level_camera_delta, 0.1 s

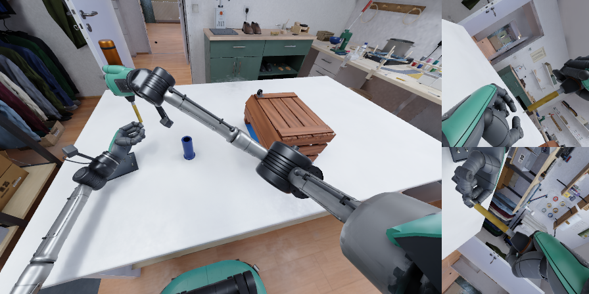R -273 207 469, -24 12 96, -96 15 -25, 0, tips 35 64 102, 20 38 67, 5 37 67, -10 33 63, -22 32 60. L -257 356 410, 86 -18 47, 48 0 -88, 1, tips 17 -35 107, 18 -59 108, 6 -43 74, -10 -40 66, -21 -39 60. Base. Head -14 37. Camera 1244, 3 74 68, 100 -4 0

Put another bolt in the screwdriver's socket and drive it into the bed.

R512481499499499500500t500501500i500508489m500510492r499510491l501508488 L496508497504507509501t500500500i500500500m500500500r500501500l499500499 B500500500
